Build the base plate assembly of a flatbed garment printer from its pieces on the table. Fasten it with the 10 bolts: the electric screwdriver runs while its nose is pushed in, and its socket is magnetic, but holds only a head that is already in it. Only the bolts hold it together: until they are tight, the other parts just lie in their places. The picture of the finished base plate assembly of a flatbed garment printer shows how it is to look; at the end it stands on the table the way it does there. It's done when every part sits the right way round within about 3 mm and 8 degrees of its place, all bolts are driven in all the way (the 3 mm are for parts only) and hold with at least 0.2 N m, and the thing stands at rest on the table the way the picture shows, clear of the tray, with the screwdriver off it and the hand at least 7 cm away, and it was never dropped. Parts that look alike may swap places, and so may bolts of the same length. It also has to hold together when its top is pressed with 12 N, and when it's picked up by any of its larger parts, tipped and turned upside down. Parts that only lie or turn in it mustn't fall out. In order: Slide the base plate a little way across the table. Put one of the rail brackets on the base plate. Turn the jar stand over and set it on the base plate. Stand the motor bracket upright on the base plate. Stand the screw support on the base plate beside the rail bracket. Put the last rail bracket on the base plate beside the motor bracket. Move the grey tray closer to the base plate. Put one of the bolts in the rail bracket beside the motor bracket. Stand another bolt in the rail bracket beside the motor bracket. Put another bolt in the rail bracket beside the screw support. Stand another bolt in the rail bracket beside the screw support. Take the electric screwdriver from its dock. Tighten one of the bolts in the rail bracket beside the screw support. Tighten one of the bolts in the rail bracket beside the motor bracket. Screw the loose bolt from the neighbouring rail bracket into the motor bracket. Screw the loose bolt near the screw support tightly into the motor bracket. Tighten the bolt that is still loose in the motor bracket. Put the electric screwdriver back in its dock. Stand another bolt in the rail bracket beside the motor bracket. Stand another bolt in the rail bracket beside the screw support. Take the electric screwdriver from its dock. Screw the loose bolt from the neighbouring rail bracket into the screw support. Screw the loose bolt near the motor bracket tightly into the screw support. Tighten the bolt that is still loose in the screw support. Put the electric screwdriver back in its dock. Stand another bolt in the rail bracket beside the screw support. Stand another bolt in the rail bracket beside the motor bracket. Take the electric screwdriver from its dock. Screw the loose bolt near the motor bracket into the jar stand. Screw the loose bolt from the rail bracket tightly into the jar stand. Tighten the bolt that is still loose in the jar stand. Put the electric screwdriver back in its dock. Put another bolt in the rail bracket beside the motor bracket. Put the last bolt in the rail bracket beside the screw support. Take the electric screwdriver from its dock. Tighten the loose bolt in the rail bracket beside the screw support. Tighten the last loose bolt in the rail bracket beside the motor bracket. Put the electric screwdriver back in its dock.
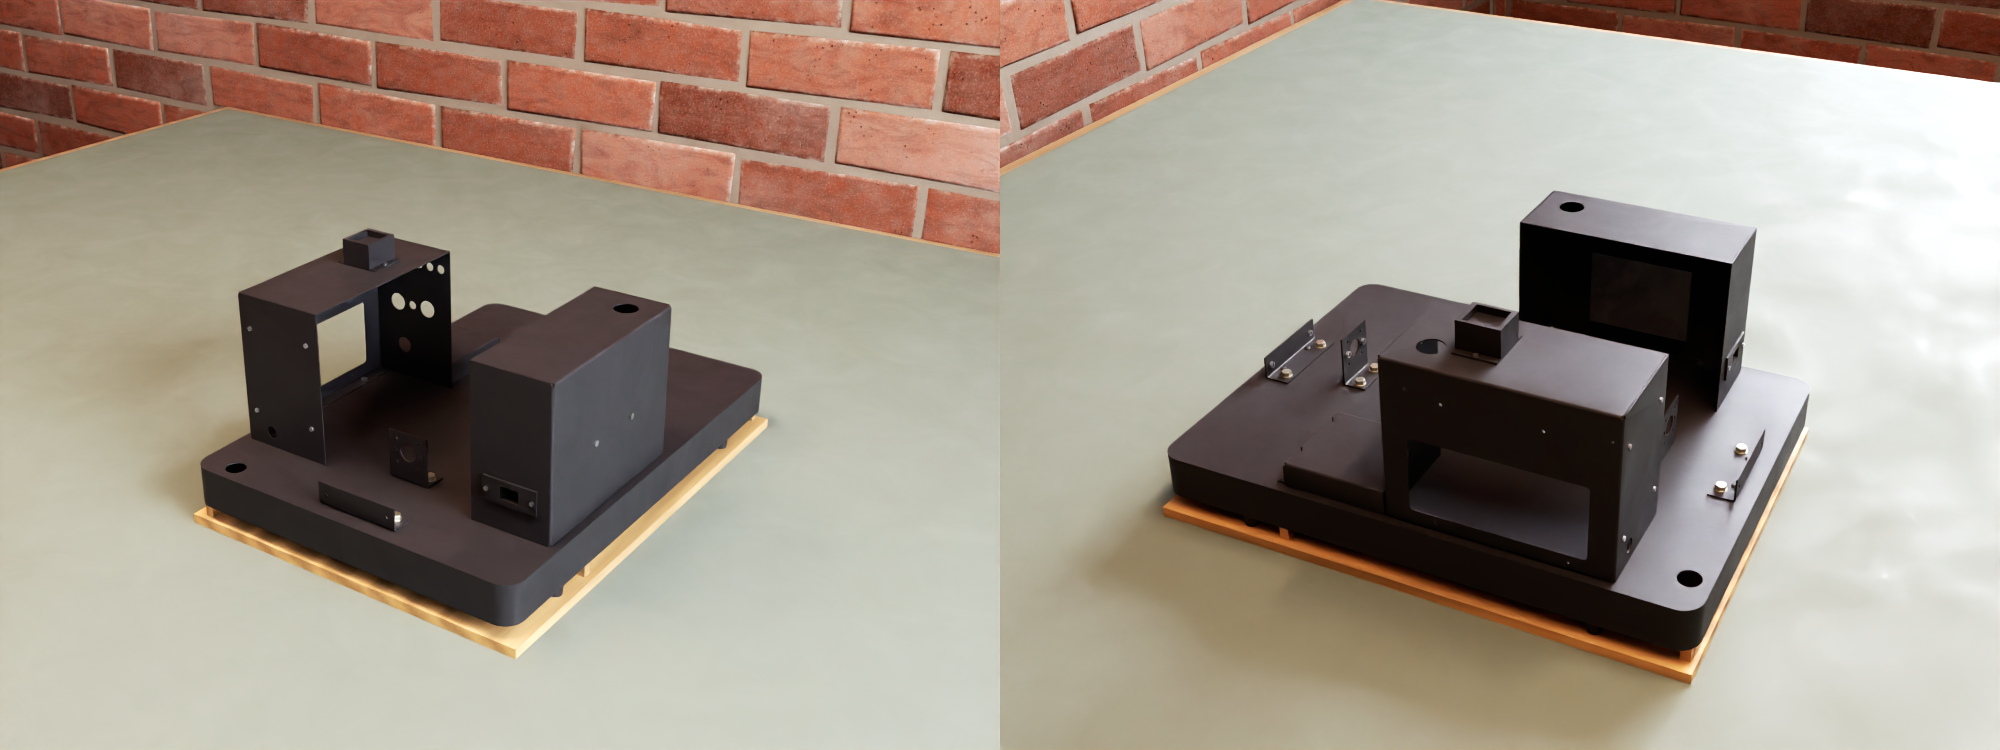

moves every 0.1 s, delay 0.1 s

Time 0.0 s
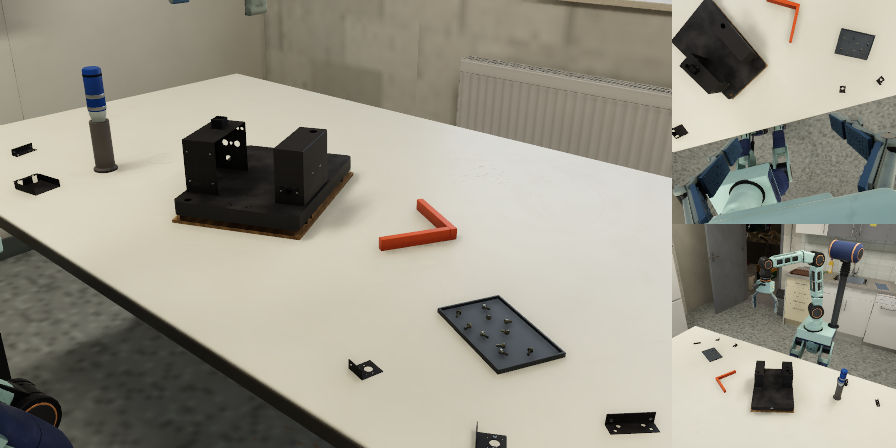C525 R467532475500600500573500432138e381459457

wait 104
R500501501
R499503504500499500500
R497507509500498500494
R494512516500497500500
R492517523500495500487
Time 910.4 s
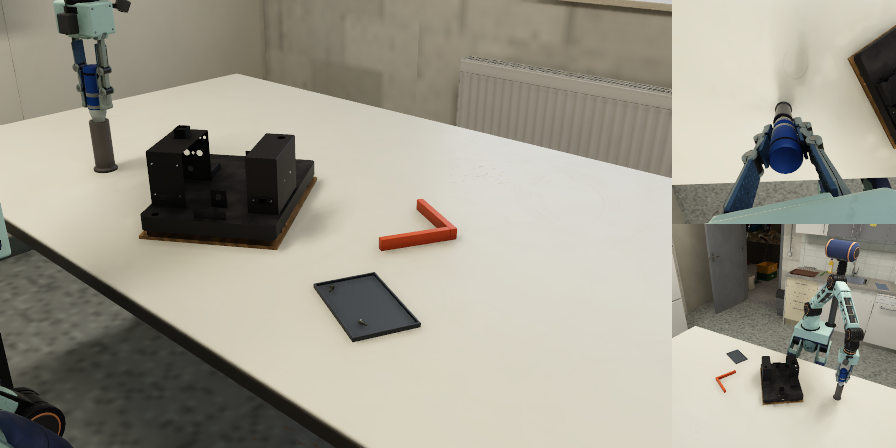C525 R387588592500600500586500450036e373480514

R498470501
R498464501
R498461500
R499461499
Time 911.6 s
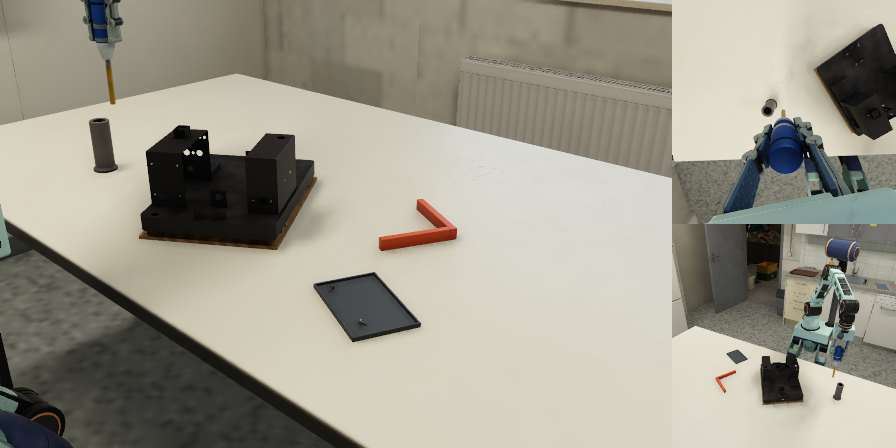C525 R402556582500600500586500450036e376469500

R516496490
R510498493
hold
hold
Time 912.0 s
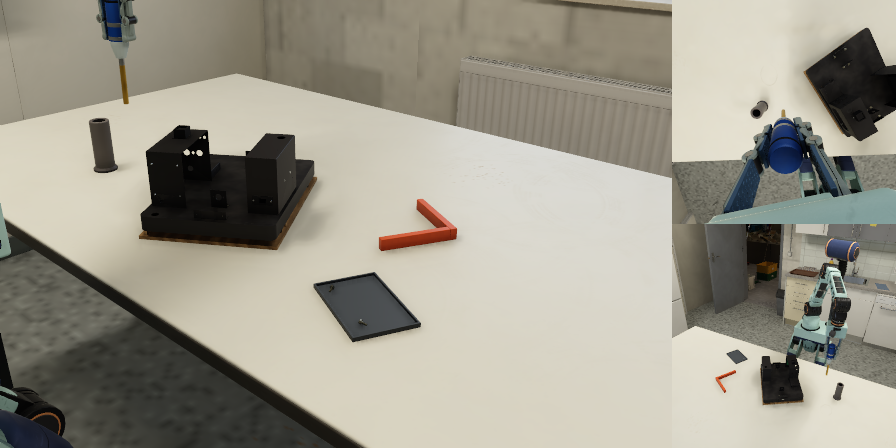C525 R405555580500600500586500450036e378469498

R500499500
hold
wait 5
R501498499500501500500
R504498495500503500500
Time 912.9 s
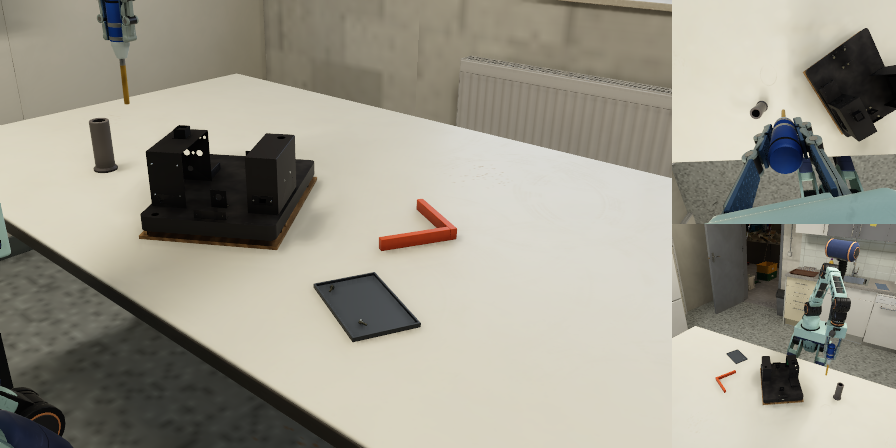C525 R405555580500600500586500449036e378469498

R509497489501505500500
R516496481501509500500
R522495473500513500500
R527496466499517501500
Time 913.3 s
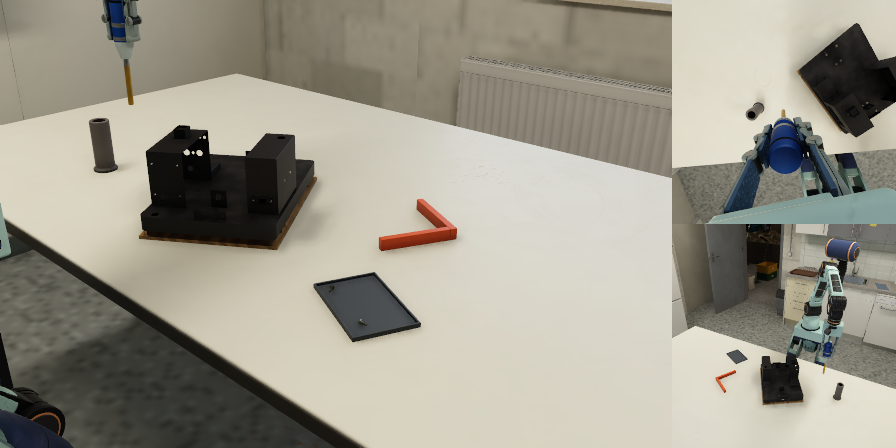C525 R412554572500600501579500438036e379466492

R531496462499519500500
R532496461500519500500
R531496461500519500500
R531496461499519500500
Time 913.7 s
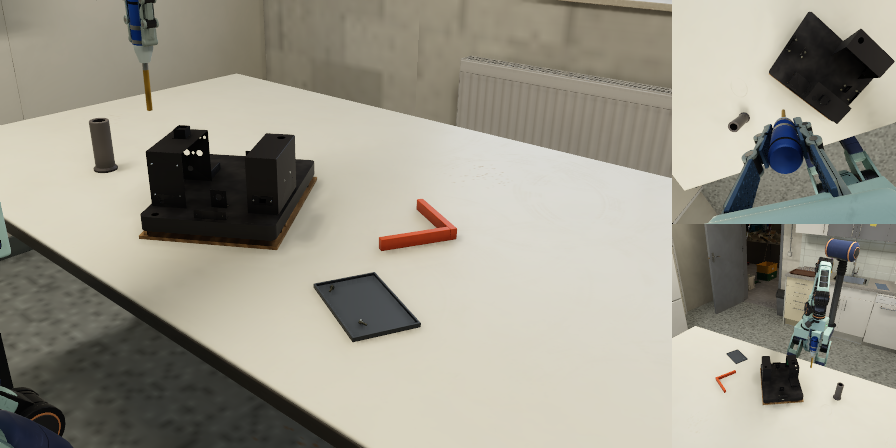C525 R424553557500600501560501420036e380462482

R531497460499519500500
R531498460499519500500
R530500460500519499500
R529506460499519499500
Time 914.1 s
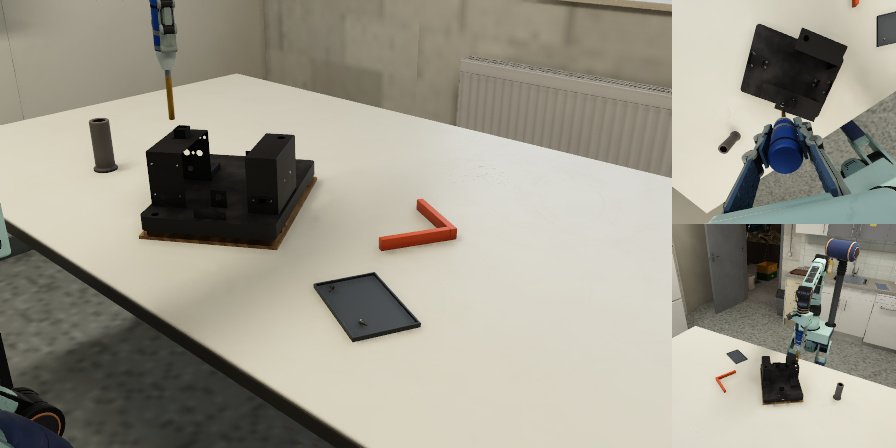C525 R439553537500600501531501405036e382460475

R528511462499518500500
R529517464499517500500
R528522466500517500500
R525525468500516500500
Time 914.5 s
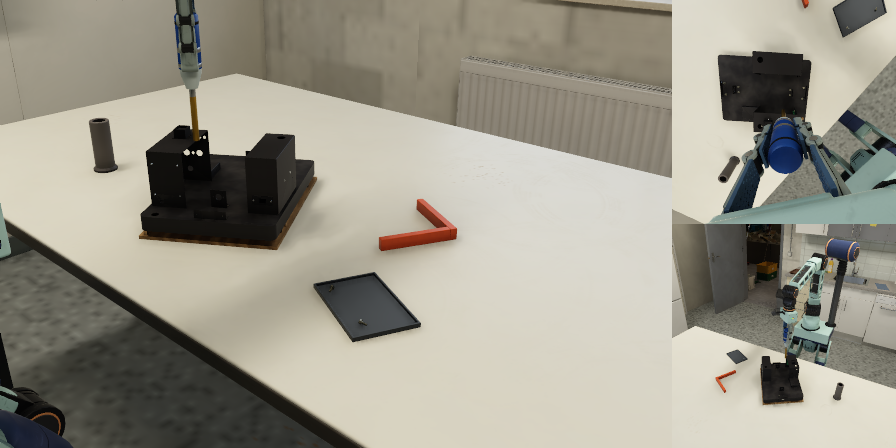C525 R452560521500600501505501400036e385460474

R524526470500514499500
R521524474499512499500
R516518478499510499500
R510511485500507499500e505503507
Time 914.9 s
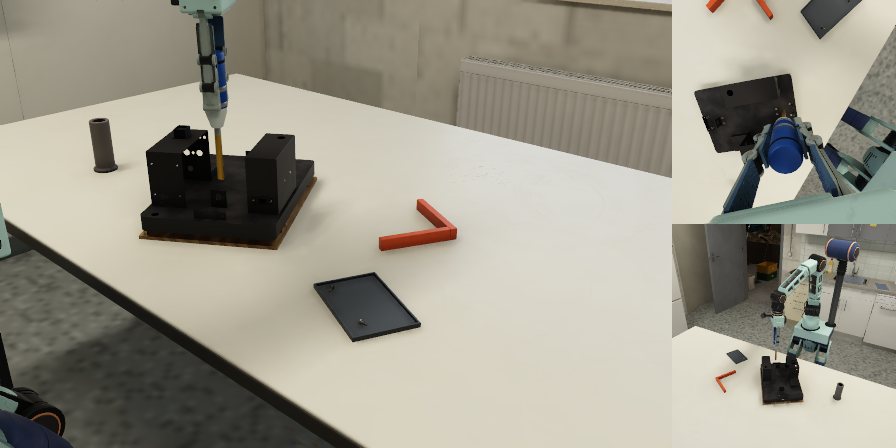C525 R460570511500600500487500401036e390462477

R506505492500504500500
R502502497
hold
R499498500500500499500
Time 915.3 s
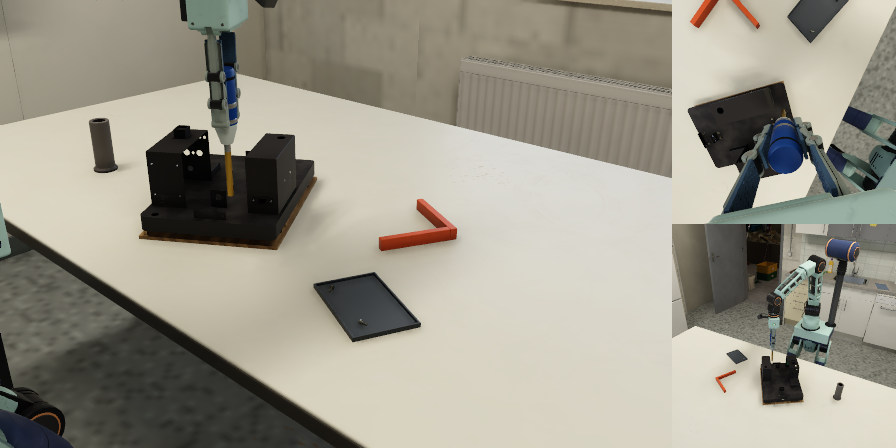C525 R463573508500600500482500402036e391462479

R499498500
R500499500
hold
hold
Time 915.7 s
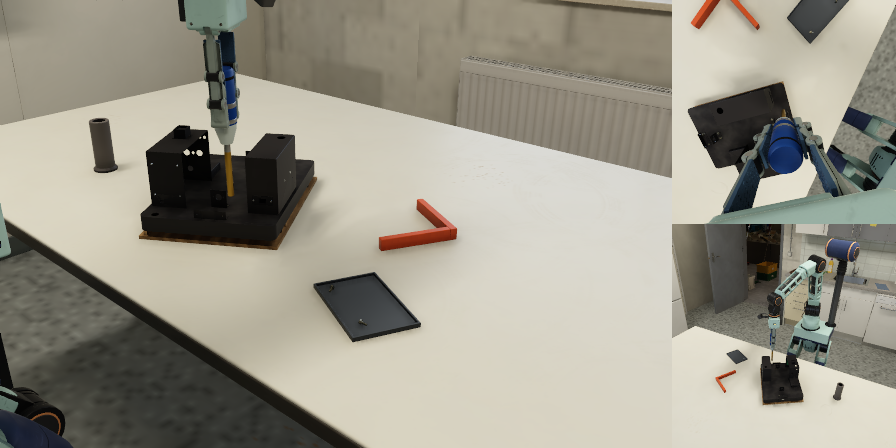C525 R463573508501600500482500402036e390462478

hold
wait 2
R498500500
R495502501
R493506501
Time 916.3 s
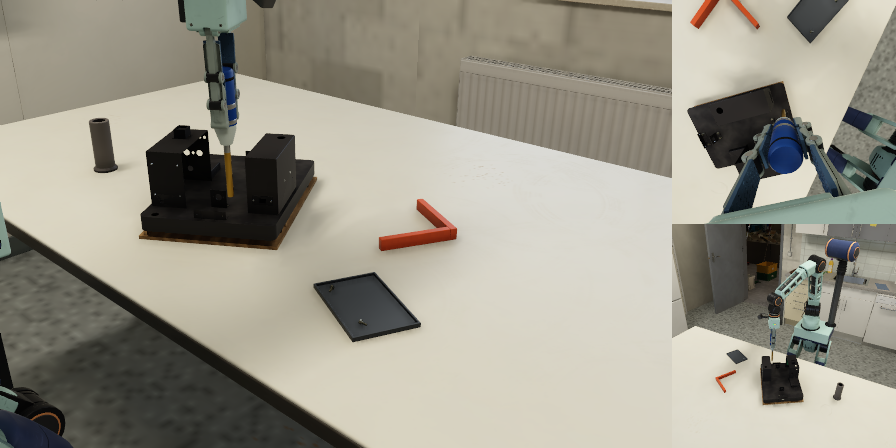C525 R462573508501600500482500402036e390462478

R493510501
R494512500
R497511500
R498508500
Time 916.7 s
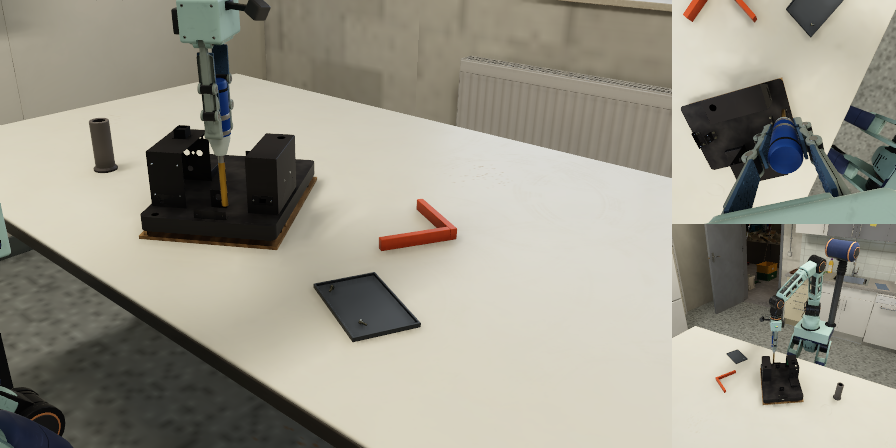C525 R459579508501600500482500402036e390462479

R500503500
R500501500
hold
R500499500
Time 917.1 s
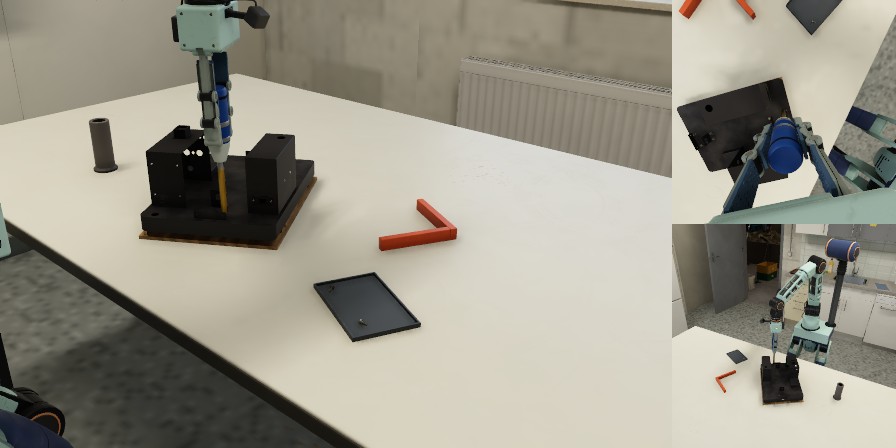C525 R459580508501600500482500402036e391463480

hold
hold
hold
hold
hold
R499499500
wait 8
R500501500
R500504500e500505500
R500504500
